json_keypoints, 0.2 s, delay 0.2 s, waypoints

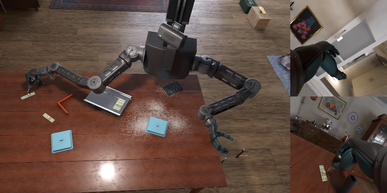R 234 -952 155, 24 -49 -84, 14 -83 53, 27, tips 15 27 124, 21 68 125, 4 70 124, -12 66 122. L 577 390 348, 42 91 0, -91 42 0, 75, tips 15 -2 125, 21 -92 126, 4 -92 125, -12 -92 122. Base. Camera 1141 -77 1419, -60 -2 -80, -15 99 8
{"right": {"points": [206.1, -893.2, 255.6, 231.1, -932.9, 142.7, 237.8, -972.1, 167.7], "thumb": [15.2, 27.1, 123.7], "index": [20.5, 68.4, 125.1], "middle": [4.2, 69.8, 124.1], "ring": [-12.2, 65.5, 121.5]}, "left": {"points": [526.3, 280.9, 348.0, 533.8, 409.7, 347.6, 619.7, 369.9, 347.5], "thumb": [14.6, -2.1, 124.7], "index": [21.3, -91.8, 125.8], "middle": [4.1, -91.8, 125.2], "ring": [-12.4, -92.0, 121.5]}, "base": [0.0, 0.0, 0.000]}

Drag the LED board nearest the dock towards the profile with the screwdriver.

{"right": {"points": [218.1, -882.1, 255.9, 244.2, -928.0, 146.9, 249.2, -954.6, 164.0], "thumb": [18.6, 60.3, 109.8], "index": [19.4, 44.5, 116.9], "middle": [4.8, 58.4, 119.8], "ring": [-12.3, 66.1, 121.6]}, "left": {"points": [526.5, 280.6, 348.0, 533.8, 409.4, 347.6, 620.0, 369.6, 347.5], "thumb": [14.6, -1.9, 124.6], "index": [21.3, -92.0, 125.8], "middle": [4.1, -91.7, 125.3], "ring": [-12.3, -92.1, 121.5]}, "base": [0.1, -0.1, 0.000]}
